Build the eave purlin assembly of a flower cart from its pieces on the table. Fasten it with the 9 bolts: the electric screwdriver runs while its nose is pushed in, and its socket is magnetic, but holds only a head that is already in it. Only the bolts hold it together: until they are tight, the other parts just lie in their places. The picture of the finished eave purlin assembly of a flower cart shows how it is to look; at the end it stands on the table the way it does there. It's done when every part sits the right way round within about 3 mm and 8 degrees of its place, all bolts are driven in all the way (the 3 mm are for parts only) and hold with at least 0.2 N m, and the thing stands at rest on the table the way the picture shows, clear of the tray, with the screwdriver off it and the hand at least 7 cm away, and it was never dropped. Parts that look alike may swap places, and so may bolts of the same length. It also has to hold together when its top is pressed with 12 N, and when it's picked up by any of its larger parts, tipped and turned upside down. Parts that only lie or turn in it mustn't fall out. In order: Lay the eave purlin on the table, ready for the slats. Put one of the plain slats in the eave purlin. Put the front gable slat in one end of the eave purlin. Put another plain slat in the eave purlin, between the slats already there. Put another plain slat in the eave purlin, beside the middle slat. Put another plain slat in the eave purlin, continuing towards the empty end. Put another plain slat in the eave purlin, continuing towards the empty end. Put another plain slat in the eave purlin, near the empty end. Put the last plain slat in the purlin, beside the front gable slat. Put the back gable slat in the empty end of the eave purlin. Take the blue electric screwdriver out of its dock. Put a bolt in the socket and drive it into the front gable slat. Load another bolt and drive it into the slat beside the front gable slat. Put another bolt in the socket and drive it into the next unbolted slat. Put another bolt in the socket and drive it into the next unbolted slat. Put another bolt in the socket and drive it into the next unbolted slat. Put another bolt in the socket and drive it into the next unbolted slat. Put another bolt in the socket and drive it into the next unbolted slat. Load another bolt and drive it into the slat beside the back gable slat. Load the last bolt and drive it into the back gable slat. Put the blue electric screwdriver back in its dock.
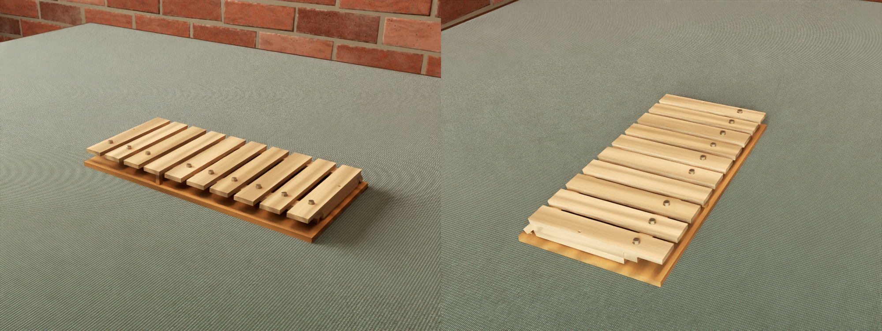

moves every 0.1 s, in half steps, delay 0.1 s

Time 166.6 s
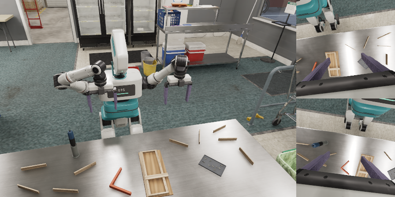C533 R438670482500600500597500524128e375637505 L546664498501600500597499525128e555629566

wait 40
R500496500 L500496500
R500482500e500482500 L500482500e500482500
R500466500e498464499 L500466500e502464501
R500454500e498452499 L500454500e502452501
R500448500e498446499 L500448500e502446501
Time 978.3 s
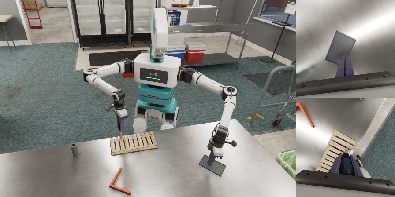C533 R458724501500600499445500583031e403650552 L599744449493600499489498401002e633658515

L418482526498564520500
L418486528496564520500
L418488526492562519500
R502508502 L418490526489562521500
L418494526487562521500
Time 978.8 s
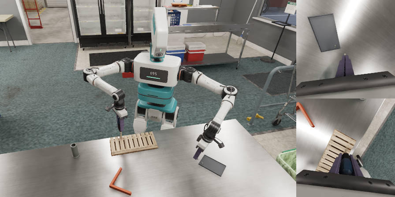C533 R458724501500600499445500583031e403649552 L577739456477597504436488424002e632657514

L418496526485560522500
L418494524483560524500e491504491
L418494524483560524500
L416494524481560522500
L416494526479558522500
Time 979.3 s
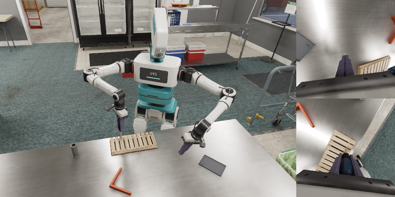C533 R458724501499600499445500583031e403649552 L557737463462592508411466469002e629659512

L418494526477556523500
L420494526475556525500
L418494524473554527500
L418494524471554527500
L418494526469554526500
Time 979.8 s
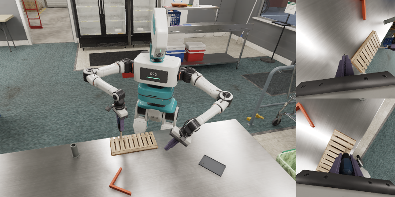C533 R458724501499600499445500583031e403649552 L534736470449585513420447527002e624664508

L420496526469552526500e474520485
L420494524469550526500
L420496524466550528500
L420500524464548528500
L421504522460544529500
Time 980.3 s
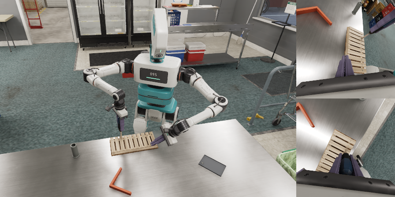C533 R458724501499600499445500583031e403650552 L512734477436575519460448575002e616671504

L421506522458544529500
L421508522458542529500
L425512523460538527500
L431516522465534526500
L441520519473526521500
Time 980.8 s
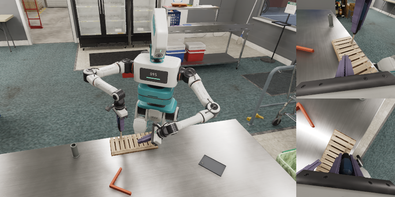C533 R458724501499600499445500583031e403650552 L488736484425563522512481597002e605682502

L456526515482518514500
L471530510489510507500
L483530506
L490526501498500500500
L494520501
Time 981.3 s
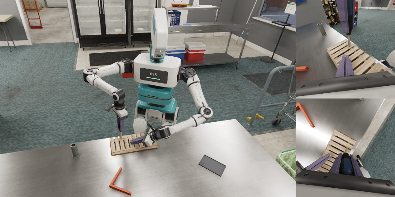C533 R458724501499600499445500583031e403650552 L477743488422558524529498596002e597690503

L498514500
hold
L502506500
hold
hold
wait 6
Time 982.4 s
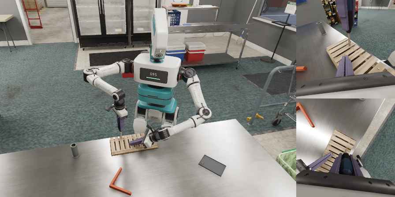C533 R458724501499600499445500583031e403650552 L476745488422557524529499596002e595692504

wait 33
R500508500
R500504500
R500500500
R502494502
R502486500
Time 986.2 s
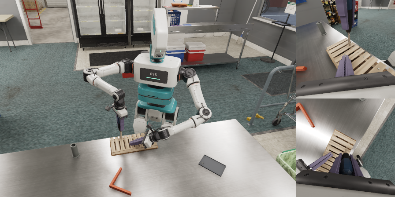C533 R458723501500600499445500583031e403649552 L476745488422557524529499596002e595692504

R502474498
R503462492
R506460481e513476490 L502504500
R512456467 L504500499e503492494
R518452452 L506490499
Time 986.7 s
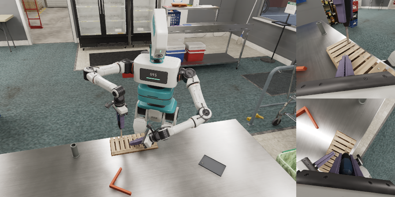C533 R460715498500600500445500583031e404646551 L476745488422557524529499596002e596692504

R524450436 L508478497500500500500
R529452425 L509468493502500502500
R532456417 L508460483503500506500
R532462417 L504464470504502515500
R530472423 L493472455507500525500
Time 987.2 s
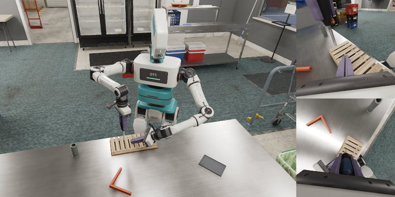C533 R467703479500600500445500583031e419640540 L478738485420555525529499596002e598689503

R524486436 L483482440510500535500
R518498454 L478494431511500540500
R507508473 L477504439510498535500
R502512486 L478508449508498531500
R501510494 L481510461507498523500
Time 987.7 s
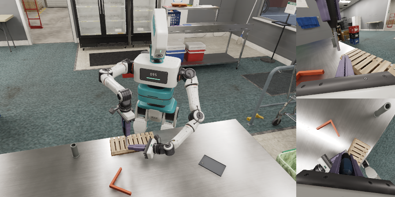C533 R472701466500600500445500583031e435640532 L473735469408524529530499595002e585699506

R500506498 L483512474504498517500
R502502500 L488508486501498508500
L490504497
L496502500500500500500
R500498500
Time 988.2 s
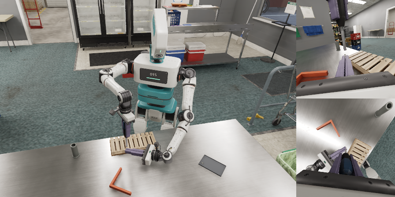C533 R472703465500600499445500583031e435641531 L470737464405513529529499596002e567699506

hold
hold
hold
hold
L500500500
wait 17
R500500500
R498502500
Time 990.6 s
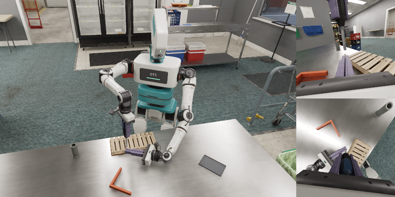C533 R472703465500600499445500583031e435641531 L470737464405512529529499596002e566698506

R494506499
R492510499
R492512499
R494514499
R498512500
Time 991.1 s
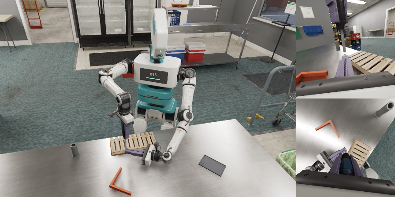C533 R470705465500600499445500583031e434642531 L470737464405512529529499596002e566698506

R500510500
R500506500
hold
R500502500
hold
L500496500
hold
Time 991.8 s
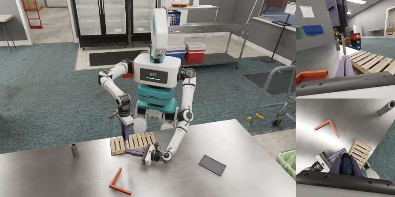C533 R470708465500600499445500583031e434643531 L470738464405513529529499596002e566698506

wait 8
R500504500
R500508500
R500510500
R500510500
R500512502
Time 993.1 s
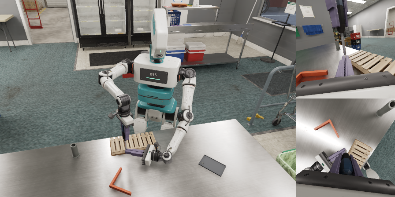C533 R470708465500600499445500583031e434644531 L470738464405513529529499596002e566698506

R500512502
R500512500
R502512500
hold
hold
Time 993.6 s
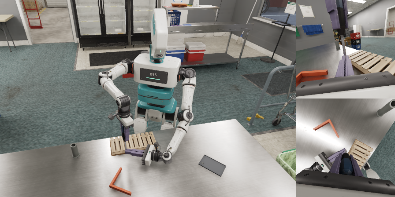C533 R470710465500600499445500583031e434644531 L470738464405514529529499596002e566698506

R500502502
R500496502
R502496500
R502500500
hold
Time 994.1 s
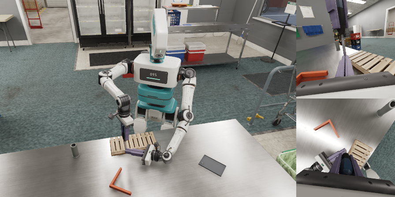C533 R470709465500600499445500583031e434644531 L470737464405513529530499596002e566698506

hold
hold
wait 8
L500498500500500500514
L500498500500500500512
hold
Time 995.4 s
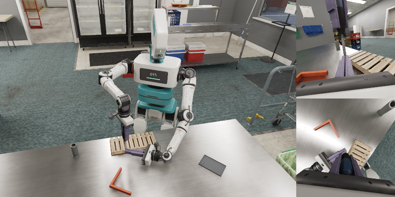C533 R470709465500600499445500583031e434644531 L470737464405513529529499596002e567698506

hold
hold
hold
hold
hold
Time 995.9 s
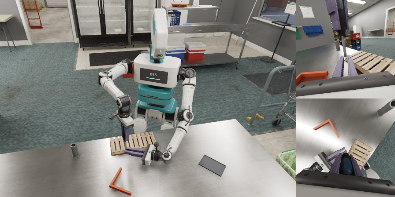C533 R470710465500600499445500583031e434644531 L470737464405513529529499596014e567698506

hold
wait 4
R500492500
R500488500
R500482500
R500478500
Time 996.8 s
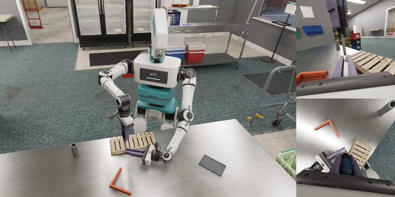C533 R470708465500600499445500583031e434644531 L470737464405513529529499596014e567698506

R500478500
R500484500
R500490500
hold
hold
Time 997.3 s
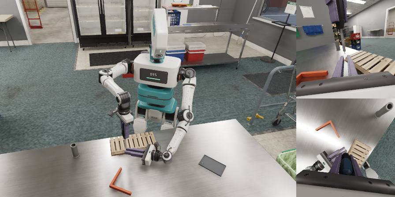C533 R470704465500600499445500583031e434642531 L470737464405513529529499596014e567698506

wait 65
R497498506 L504500500
R492496513 L510500497
R485494526 L519498494
R477496543 L529490492
R466502560 L539484491504498497500
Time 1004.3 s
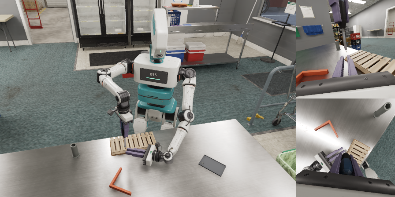C533 R469704468500600499445501583031e430641533 L472737464405513529529499596014e568698506

R457506575 L548478490511496489500
R451514585 L555476493519494480500
R451522585 L565476494528492471500
R456528577 L573480497537488464500
R464532564 L581486496542484457500
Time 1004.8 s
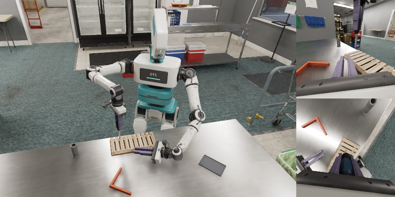C533 R457707488500600498445501583031e409642547 L486731461407523527523481595014e588697505

R474532547 L587494497544480455500
R484530528 L591500495544476455500
R492526513 L591504495542472455500
R497522506 L591508495540468457500
R498516502 L593512495538466456500e552442506
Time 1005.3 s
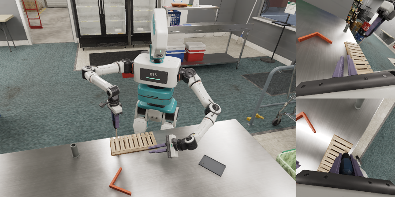C533 R451716499500600499445501583031e400647556 L510730460417551523487443581014e610683505

R500508500 L595512496536466456500
R500504498 L593510495533462458500
L593510495531458458500
R500498500 L595510494529456459500
L595508494525454461500
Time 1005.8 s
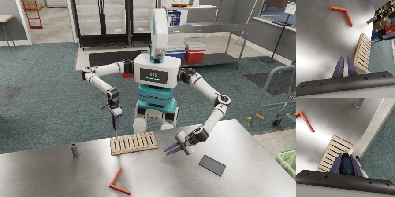C533 R451719499500600499445500583031e400648555 L536733459436575516438437546014e623669508

L595508496523452461500
L595508498521450460500
L595510498517448460500
L593510495513446461500
L593514495511444463500
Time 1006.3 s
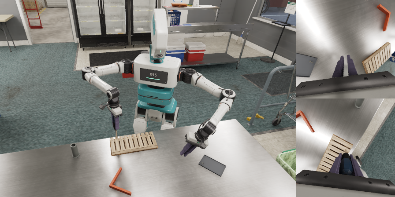C533 R451719499500600499445500583031e400648556 L562735458461592509408461497014e630661513

L594520493506444465500
L589524495502446468500
L581526496500450470500
L565528498499458476500
L547528498500470482500e498496498
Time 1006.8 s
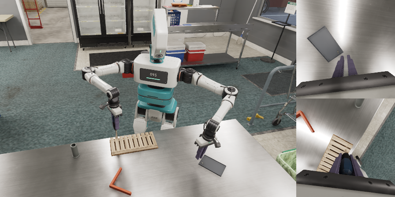C533 R451719499500600499445500583031e400648556 L587741456489599500415491448014e634659517

L531526498501482488500
L512520497501492494500
L502518500
L498512500
L500508500
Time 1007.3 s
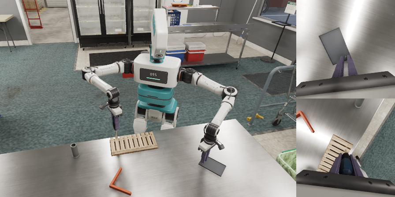C533 R451719499500600499445500583031e400648556 L594747456499600500424499435014e633659516

hold
hold
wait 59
L500506502
R500500500 L500510502498498500500
R500502500 L500516502
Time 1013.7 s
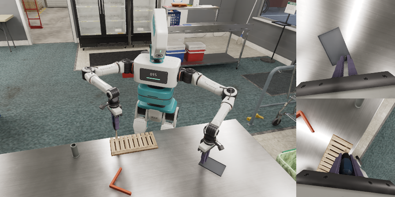C533 R451719499500600499445500583031e400648556 L594749456499600500424499436014e633660516

R500502500 L502518500
R500502500 L500516500
R500502500 L500510502500500502486
R500502500
R502502500
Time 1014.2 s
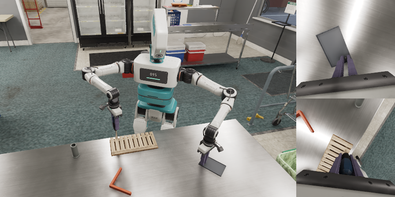C533 R451720499500600499445501583031e400648555 L594752456499600499424498435014e633661516

R500502500
R500500500
hold
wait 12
R500500500
R500502500 L502500500
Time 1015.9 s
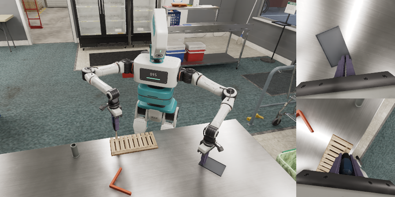C533 R451721499500600499445501583031e400649555 L594752456498600499424498435006e633661516

R500504500 L504496499
R500506500 L508492497
R500508500 L511490495
R500512500 L513496494
R500514500 L511502493502500498500
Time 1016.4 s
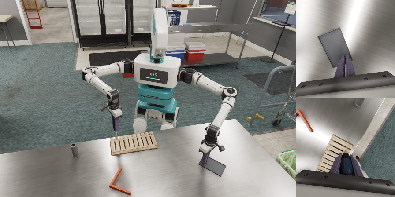C533 R451722499500600499445501583031e400649555 L595751456498600499424498435006e634661516

L509506495502500498514
L504508497500500500503
R500510502 L502506498498500500507
hold
R500510500
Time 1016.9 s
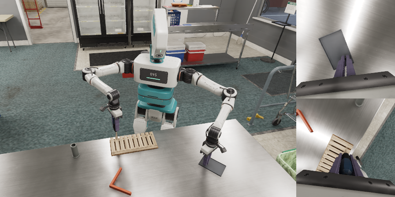C533 R451723499500600499445501583031e400650555 L597752455499600499424498435007e633661516

hold
hold
hold
hold
L498500500
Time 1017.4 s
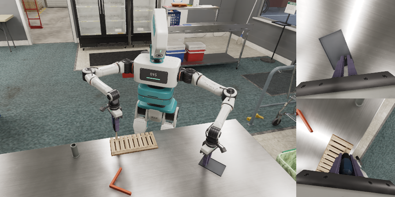C533 R451723499500600500445500583031e400650555 L597752455499600499424498435013e634661516

L498502504
R500510502 L495502507
L493504509
L491504509
L491506509
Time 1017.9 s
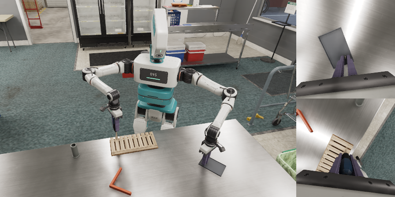C533 R451723499500600499445501583031e400650555 L596752456499600499424498435013e634661516

L493506507
R500510500 L496506503502500500497
L498506502502500500506
hold
L498506502
